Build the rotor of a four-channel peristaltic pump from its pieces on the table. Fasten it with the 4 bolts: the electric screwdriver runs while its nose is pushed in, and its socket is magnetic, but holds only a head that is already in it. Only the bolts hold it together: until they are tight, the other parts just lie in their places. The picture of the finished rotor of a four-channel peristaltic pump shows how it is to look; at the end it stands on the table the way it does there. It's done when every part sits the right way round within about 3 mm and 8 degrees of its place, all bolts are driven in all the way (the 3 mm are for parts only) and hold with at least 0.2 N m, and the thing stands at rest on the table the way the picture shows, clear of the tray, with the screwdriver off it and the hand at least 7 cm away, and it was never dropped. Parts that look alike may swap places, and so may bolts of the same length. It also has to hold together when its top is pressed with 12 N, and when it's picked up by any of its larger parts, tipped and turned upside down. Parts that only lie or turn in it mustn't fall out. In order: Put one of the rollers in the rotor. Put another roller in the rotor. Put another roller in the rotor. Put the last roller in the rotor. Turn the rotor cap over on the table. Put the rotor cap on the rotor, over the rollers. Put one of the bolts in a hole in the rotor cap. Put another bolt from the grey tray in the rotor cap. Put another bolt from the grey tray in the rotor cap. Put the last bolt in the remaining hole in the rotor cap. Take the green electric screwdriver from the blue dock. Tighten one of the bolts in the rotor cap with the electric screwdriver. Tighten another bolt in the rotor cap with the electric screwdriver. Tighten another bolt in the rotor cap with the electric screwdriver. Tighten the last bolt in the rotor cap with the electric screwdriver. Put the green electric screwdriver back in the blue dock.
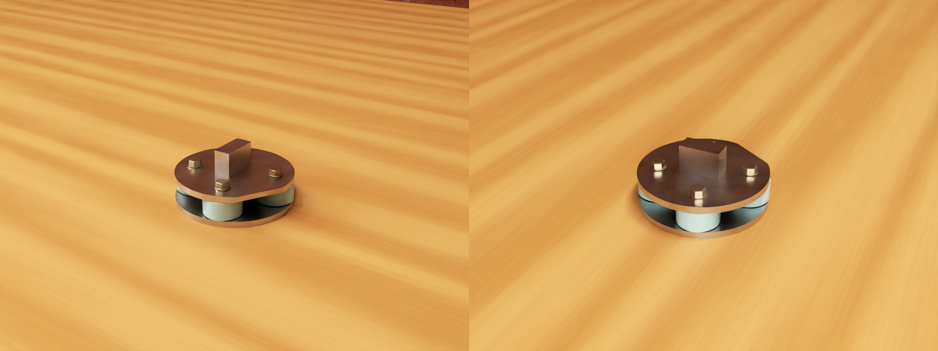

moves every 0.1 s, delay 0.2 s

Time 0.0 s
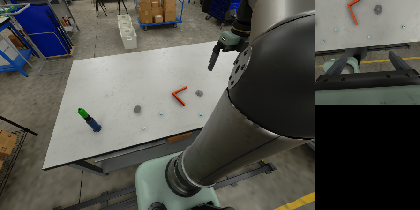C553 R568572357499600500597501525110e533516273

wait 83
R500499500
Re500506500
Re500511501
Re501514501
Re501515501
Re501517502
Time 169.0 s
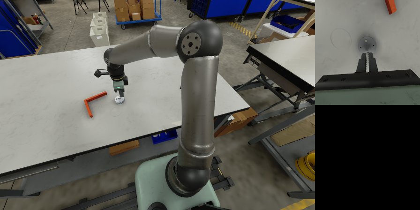C553 R449626363492600497479501598006e526531321

R500505500
R501505500
R501505500
R501505500
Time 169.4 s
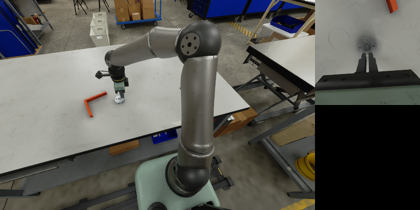C553 R449629363492600497479501598006e526532322

R501504500
R500503501
R499502501
hold
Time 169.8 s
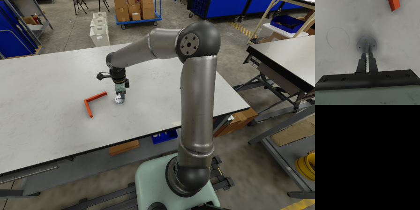C553 R450631363492600497479501598006e526533323

R499501500
hold
R498500500
hold
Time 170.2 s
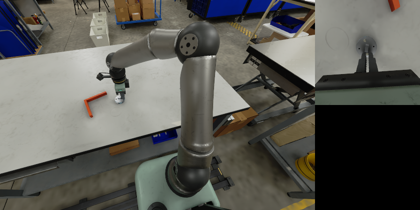C553 R450631364492600497479501598006e526533323

hold
hold
hold
hold
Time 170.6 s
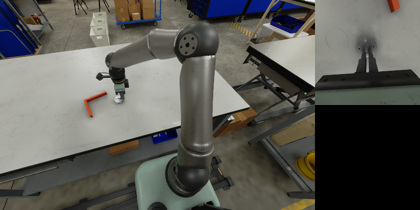C553 R449631364492600498479501598006e525533323

R500501499499500502500
R500501499498500508500
R501502500497500513500
R502501500497500515500
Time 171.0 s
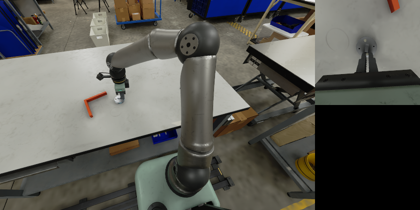C553 R449631363489599497479501598006e526533323

R502501500497500514500
R502501500497500511500
R502501501498500508500
hold
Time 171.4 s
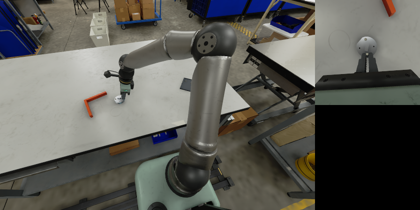C553 R449631363469595492478501598006e536534324

hold
hold
hold
hold
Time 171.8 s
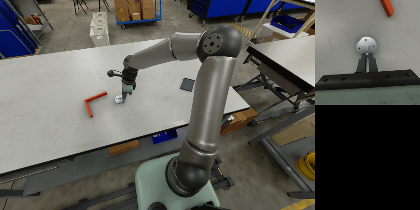C553 R450631364464593491478501598006e541535326

hold
hold
hold
hold
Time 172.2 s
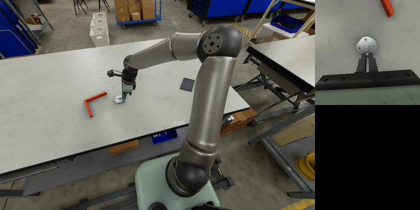C553 R450631364464593491478501598006e541535326

hold
hold
hold
hold
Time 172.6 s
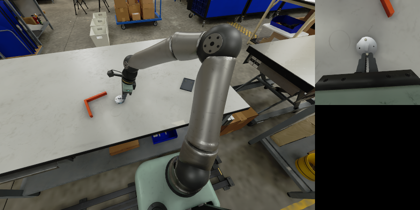C553 R450631364464593491478501598006e541535326

hold
hold
hold
hold
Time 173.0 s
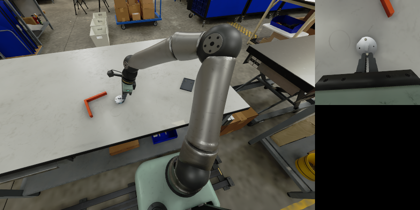C553 R450631364464593491478501598006e541535326

hold
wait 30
R501500500500500500514
R501500500500500500505
hold
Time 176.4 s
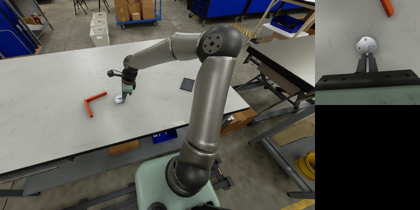C553 R450631364464593491478501598006e541535326

hold
hold
hold
R500499500
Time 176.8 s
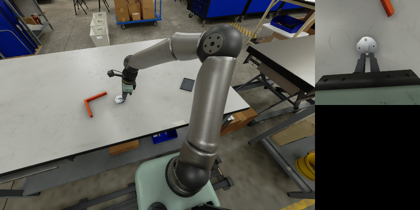C553 R450631364464593491478501598011e541535326

R500497500
R502495501
R504493501
R506490501
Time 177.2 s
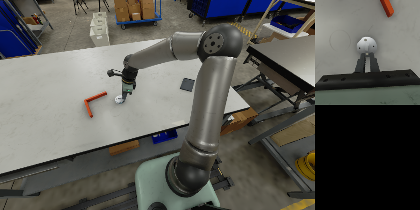C553 R450630364464593491478501598011e541535325

R507487502500500499500
R509485504500500498511
R515484506501499495500
R522483508502499493500
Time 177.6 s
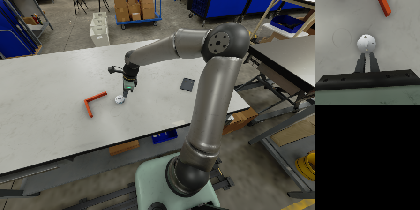C553 R453626364465593491478501598011e542533323

R531484510502499490500
R539486512502499488500e503492487
R544491514503499487500
R547495516503498486500
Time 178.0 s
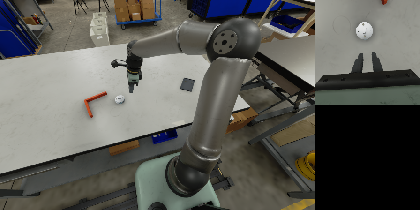C553 R464619368477597494477501597022e543529317

R548498516503498486500
R549500517504498486500
R549500516504499486500
R548500515504499485500
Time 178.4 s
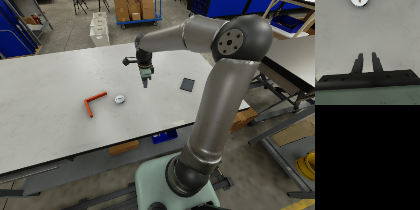C553 R485617375497600498475501597022e544527312

R547499516504498485500e502499498
R547498516504498486500
R548499517504499486500
R549498516504499486500
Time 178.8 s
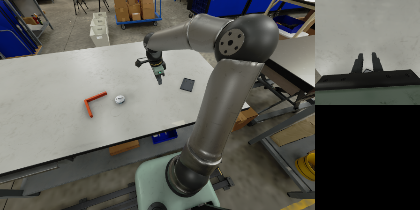C553 R507617383518598504473501596022e544526310

R549498516504498486500
R549499516505498486500
R547502515505499486500
R547504514505499486500e506504505
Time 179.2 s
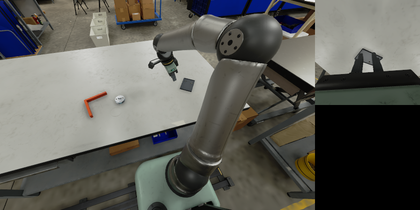C553 R529616390538592511471501596022e545526309

R544509514505498486500
R540514513505498486500
R531517511504498487500
R525518509504499488500
